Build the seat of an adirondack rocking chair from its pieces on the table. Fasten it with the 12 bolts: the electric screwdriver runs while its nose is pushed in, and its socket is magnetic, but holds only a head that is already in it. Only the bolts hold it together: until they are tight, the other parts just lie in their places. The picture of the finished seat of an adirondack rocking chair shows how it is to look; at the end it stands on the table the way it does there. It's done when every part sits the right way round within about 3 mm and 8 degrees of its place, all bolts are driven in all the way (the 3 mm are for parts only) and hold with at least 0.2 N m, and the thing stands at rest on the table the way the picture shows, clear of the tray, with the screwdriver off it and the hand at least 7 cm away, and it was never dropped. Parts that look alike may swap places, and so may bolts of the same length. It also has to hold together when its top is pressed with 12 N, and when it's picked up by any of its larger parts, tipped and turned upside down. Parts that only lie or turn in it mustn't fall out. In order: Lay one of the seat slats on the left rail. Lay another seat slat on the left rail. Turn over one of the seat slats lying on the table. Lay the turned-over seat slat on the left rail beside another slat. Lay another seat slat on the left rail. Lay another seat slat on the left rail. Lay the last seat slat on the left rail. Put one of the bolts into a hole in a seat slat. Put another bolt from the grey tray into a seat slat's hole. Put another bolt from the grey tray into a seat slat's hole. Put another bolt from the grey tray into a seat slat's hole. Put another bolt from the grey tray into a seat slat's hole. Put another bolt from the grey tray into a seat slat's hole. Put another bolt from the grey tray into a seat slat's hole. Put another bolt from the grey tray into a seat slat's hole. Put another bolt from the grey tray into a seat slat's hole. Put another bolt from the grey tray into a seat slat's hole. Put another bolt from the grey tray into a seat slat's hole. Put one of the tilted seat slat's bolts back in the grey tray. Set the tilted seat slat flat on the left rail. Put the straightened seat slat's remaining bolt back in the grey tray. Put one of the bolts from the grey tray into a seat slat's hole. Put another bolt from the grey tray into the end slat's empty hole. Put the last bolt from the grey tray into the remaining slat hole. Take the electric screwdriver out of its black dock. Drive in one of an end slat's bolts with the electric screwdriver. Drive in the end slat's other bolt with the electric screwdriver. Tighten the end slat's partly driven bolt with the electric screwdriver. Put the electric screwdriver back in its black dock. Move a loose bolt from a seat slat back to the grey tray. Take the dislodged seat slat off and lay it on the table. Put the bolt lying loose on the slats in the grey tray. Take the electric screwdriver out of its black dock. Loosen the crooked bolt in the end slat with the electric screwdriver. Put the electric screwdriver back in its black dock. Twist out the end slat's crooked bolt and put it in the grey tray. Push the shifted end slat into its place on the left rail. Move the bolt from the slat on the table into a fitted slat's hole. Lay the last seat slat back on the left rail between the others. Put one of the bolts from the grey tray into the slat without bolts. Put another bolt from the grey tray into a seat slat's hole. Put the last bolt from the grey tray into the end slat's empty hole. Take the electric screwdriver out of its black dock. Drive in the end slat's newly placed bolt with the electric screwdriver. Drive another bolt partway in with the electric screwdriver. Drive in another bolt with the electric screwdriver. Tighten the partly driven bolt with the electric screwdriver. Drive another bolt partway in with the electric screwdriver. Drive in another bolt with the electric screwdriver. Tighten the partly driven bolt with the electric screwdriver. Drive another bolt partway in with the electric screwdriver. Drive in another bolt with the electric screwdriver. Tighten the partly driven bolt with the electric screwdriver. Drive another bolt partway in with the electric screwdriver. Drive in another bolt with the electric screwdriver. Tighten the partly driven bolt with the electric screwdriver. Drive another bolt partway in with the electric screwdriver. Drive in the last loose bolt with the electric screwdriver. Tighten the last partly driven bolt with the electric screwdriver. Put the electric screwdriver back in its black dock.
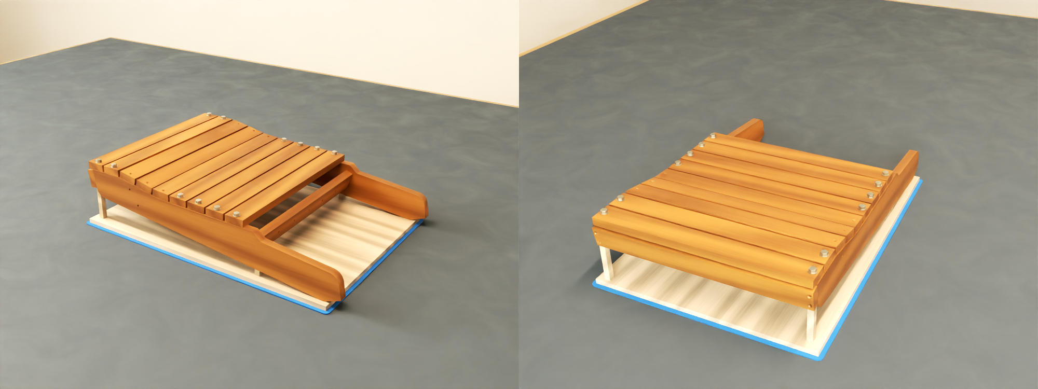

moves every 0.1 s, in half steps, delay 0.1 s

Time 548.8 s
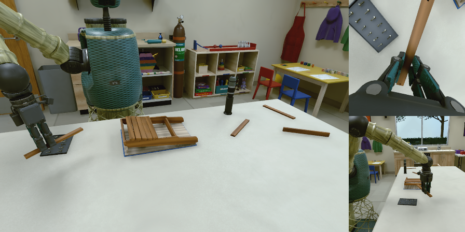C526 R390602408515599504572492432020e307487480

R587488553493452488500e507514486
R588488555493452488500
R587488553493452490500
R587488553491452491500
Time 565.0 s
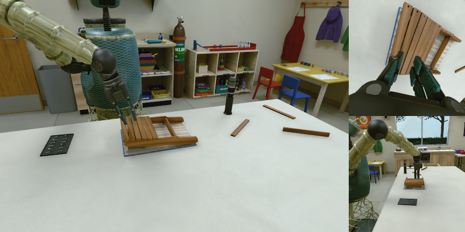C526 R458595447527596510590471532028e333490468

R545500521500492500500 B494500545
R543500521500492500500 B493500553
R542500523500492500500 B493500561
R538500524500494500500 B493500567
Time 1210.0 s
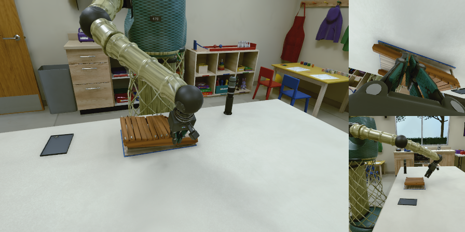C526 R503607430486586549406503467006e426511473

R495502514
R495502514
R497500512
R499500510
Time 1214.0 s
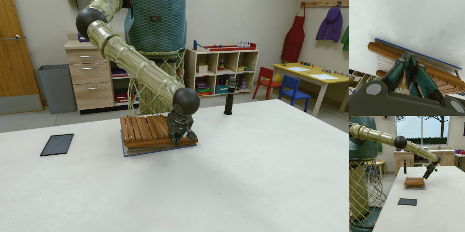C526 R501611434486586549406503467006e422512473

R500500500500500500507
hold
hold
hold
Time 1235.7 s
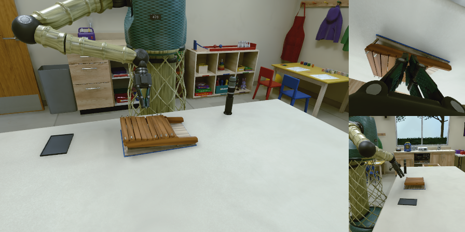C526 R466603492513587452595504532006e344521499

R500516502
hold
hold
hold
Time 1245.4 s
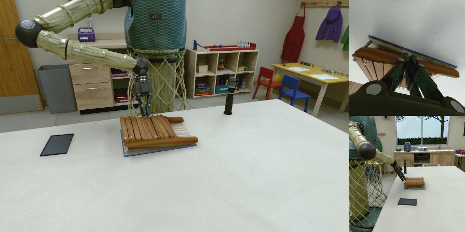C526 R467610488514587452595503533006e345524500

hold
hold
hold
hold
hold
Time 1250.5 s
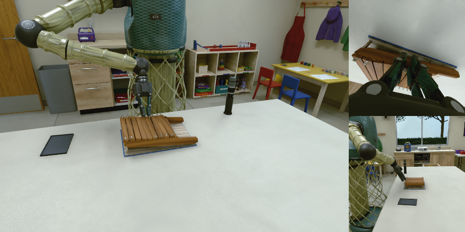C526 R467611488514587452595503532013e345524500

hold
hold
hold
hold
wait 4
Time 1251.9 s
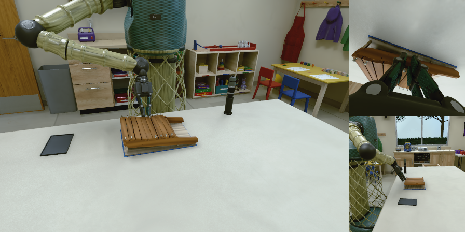C526 R467611488514587452595503532013e345524500

hold
hold
hold
hold
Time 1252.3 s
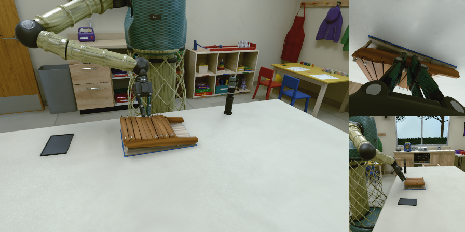C526 R467611488514587452595503532013e345524500

hold
hold
hold
hold
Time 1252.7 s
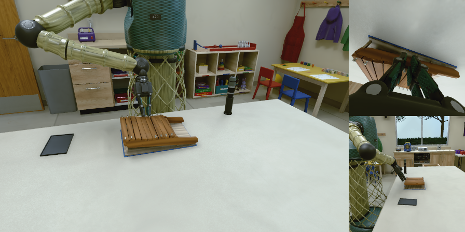C526 R467611488514587452595503532013e345524500

hold
hold
hold
hold
hold
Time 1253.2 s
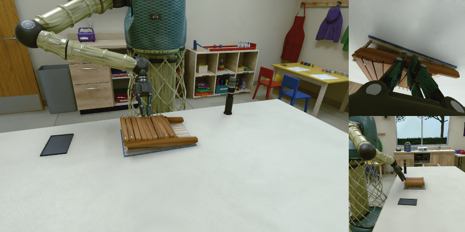C526 R467611488514587452595503532013e345524500

hold
hold
hold
hold
hold
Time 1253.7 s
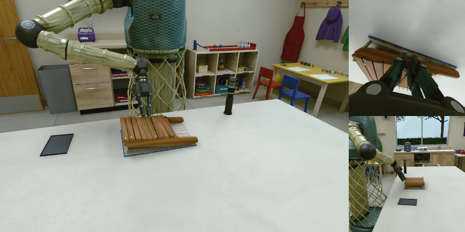C526 R467611488514587452595503532013e345524500

hold
hold
hold
hold
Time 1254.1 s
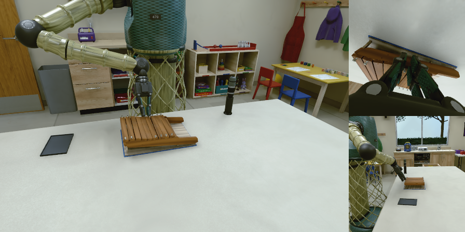C526 R467611488514587452595503532013e345524500

hold
hold
hold
hold
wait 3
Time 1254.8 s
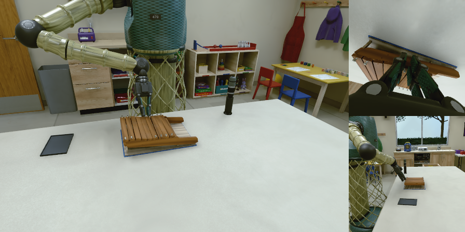C526 R467611488514587452595503532013e345524500

hold
hold
hold
hold
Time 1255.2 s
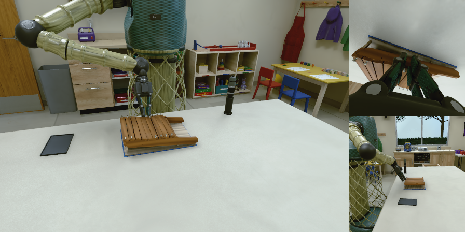C526 R467611488514587452595503532013e345524500

hold
hold
hold
hold
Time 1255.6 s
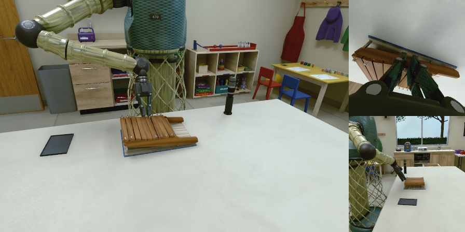C526 R467611488514587452595503532013e345524500

hold
hold
hold
hold
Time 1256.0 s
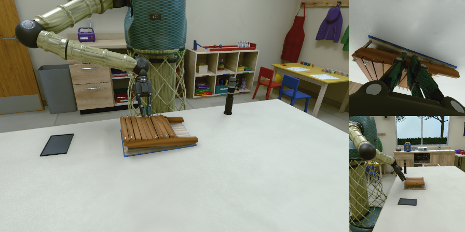C526 R467611488514587452595503532013e345524500

hold
hold
hold
hold
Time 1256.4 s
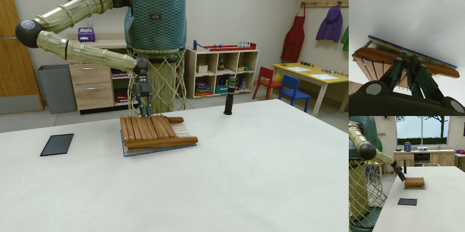C526 R467611488514587452595503532013e345524500

hold
R500494500
R502476500
R504454500
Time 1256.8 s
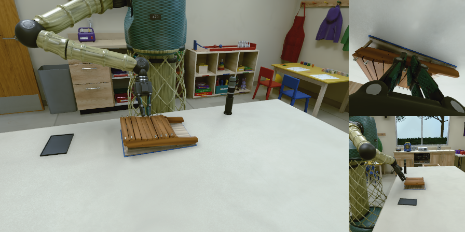C526 R467610488514587452595503532013e345524500

R508432502502500500500
R521420509504500500500
R543420515508500502500e536476466
R565432522510500503540
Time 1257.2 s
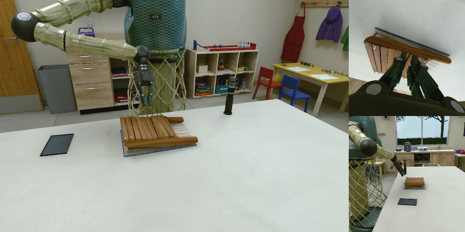C526 R470595489514587454595502533013e345517497

R582448529512500503540
R590462530512502503540
R594468532512502505527
R594472534514502505500e612512459
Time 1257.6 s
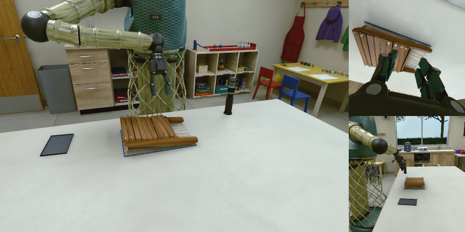C526 R487584495511592461595502532059e362516487

R594474534514502503500
R594474536512500503500
R592474534512500503500
R594476534512502503500e605512483
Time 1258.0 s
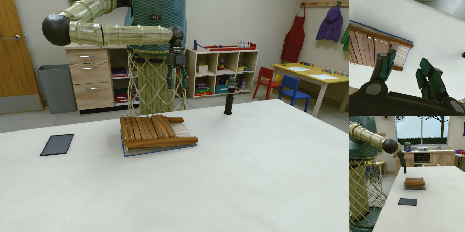C526 R507578502508595470595502531060e387518479

R594474532512502501500
R594474532512500503500
R592472532512500503500e604506498
R594472534514502503500
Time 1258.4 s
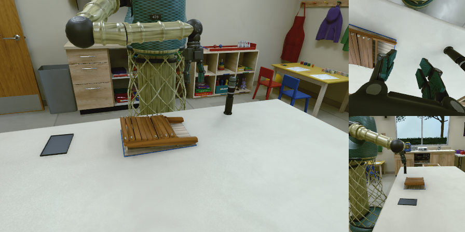C526 R528573509505598480595501531060e410519476

R594472534514502501500
R594472534512500501500
R594474534512500503500e601504516
R594472534512502503500
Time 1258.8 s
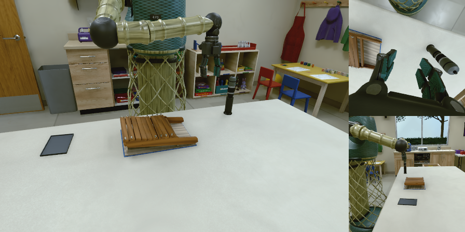C526 R548567516503599489595501530060e432520477

R594472534512502503500e597464510
R590474532510502501500e593448510
R586478531508500502500
R574490527506500500500
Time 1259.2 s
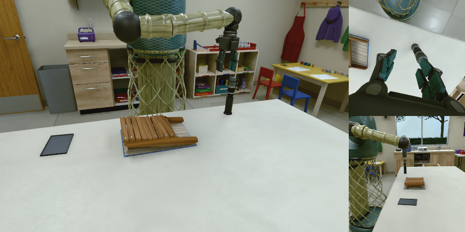C526 R568561523500600498596501528060e454514480

R549512517
R524522506
R506516502
hold
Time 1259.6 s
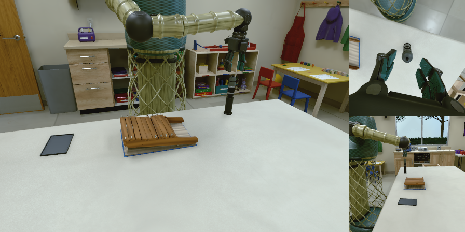C526 R578563527500600500596500528060e465514484

R498500500500500500500
hold
hold
hold
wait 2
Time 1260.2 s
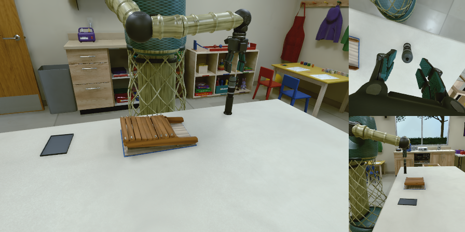C526 R577564527500600500596500528060e465514484

hold
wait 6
R502510502
R502530502
R502554502
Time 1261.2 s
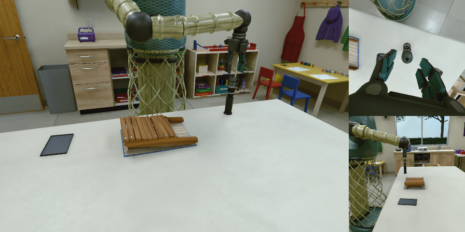C526 R578565527500600500596500528060e465514484

R500574500500500500488e495540510
R500578500
R498574502
R500560502
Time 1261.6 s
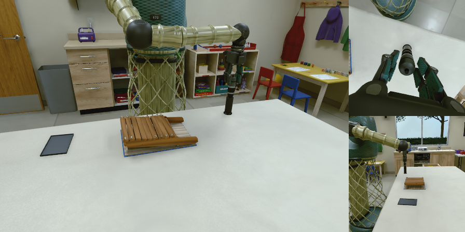C526 R578581527499600500596501528048e465522486

R500544500
R502526500
R500510500
hold
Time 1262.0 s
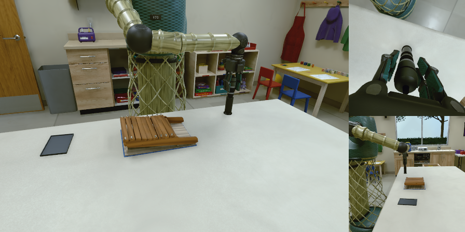C526 R578589527499600500596501529048e464526488

R500498500500500500460
R500500500500500500460
R500500500500500500460
R500500500500500500490
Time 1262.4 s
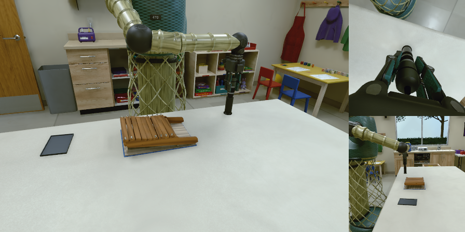C526 R578589527499600500596501529035e464526488

R500500500500500500490
R500500500500500500490
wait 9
R500496500
R500480500
R500454500
R500424502e501472490
R500404504
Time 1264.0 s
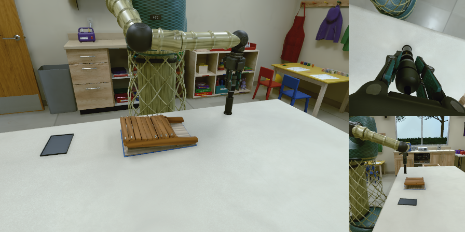C526 R578585527499600500596501528035e464524487

R498396502
R492398498
R465416488
R435442478e440482472
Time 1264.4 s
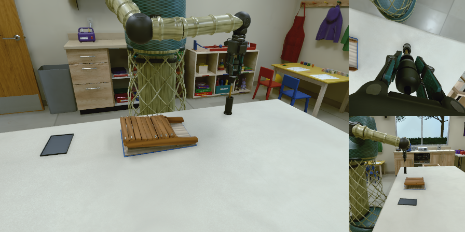C526 R577564527500600500596500529035e465514484

R410474472
R400496470
R400508468
R402510470e397510480
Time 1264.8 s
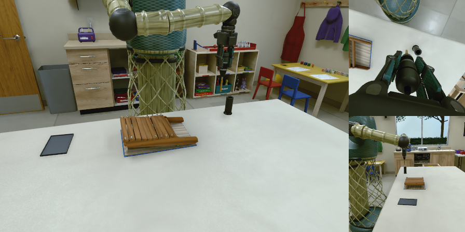C526 R560557522500600500596500528035e448512477

R400510468
R400510468
R400510468e393504493
R400508470
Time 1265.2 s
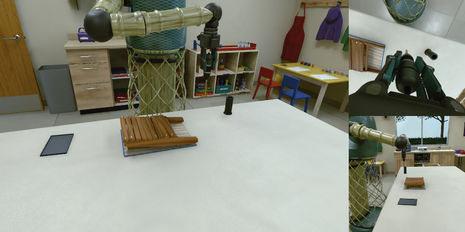C526 R539559515500600500596500529035e426513474

R400508470
R398508468e384498507
R398508468
R398508468
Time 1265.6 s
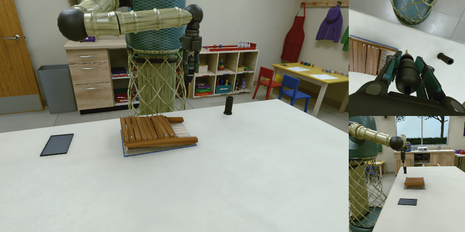C526 R517561508500600500596500529035e402513474

R398508470e385494523
R400510472
R406512474
R418518475500500500500e408496534
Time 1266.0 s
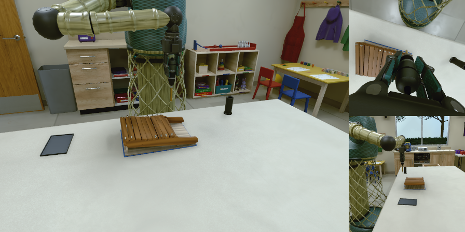C526 R495563502500600500596500529035e377512479

R447528483
R475530492
R496518496
hold
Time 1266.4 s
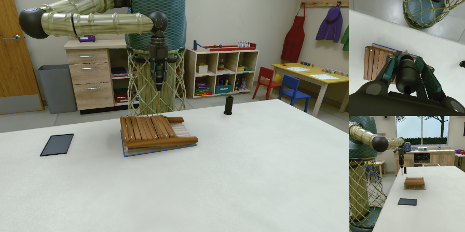C526 R482569498500600500596500529035e363512485

hold
R498496502
hold
hold
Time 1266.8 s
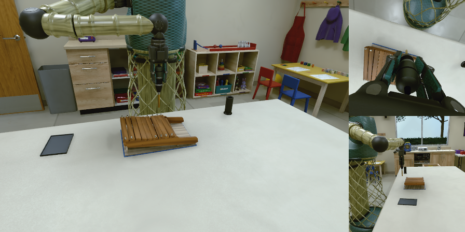C526 R482570498500600500596500529035e362513485

hold
hold
hold
hold
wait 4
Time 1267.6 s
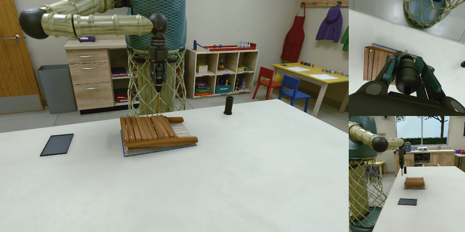C526 R482570498500600500596500529035e362513485

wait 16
R502496494
R505494484
R506492474
R508494469
R508498467500500498500e504502500
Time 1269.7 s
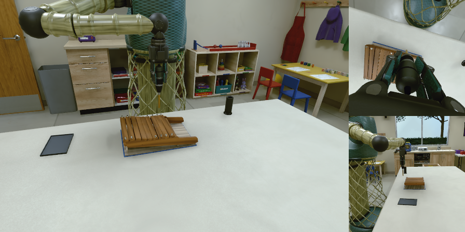C526 R483569495500600500596500529035e363511485

R510502467
R508506471
R507512480
R503514488
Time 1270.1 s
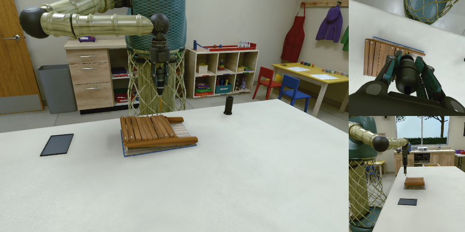C526 R485570488501600500596499529035e364512484

R502510496
R500504500
R500502500
R500502500
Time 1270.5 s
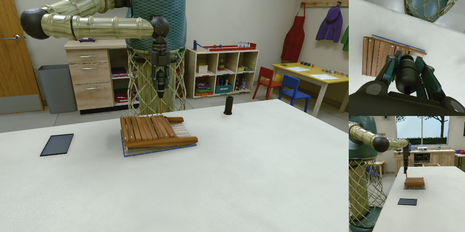C526 R485573486501600500596499529035e364513484

hold
R502500500
hold
R504500500
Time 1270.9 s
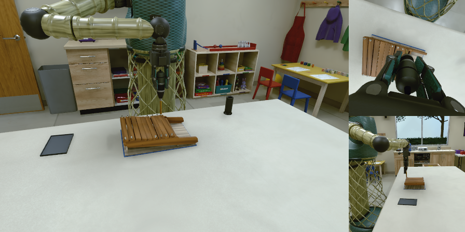C526 R485573486501600500596499529035e364513484

R504500500
R504500502
R502500504
hold
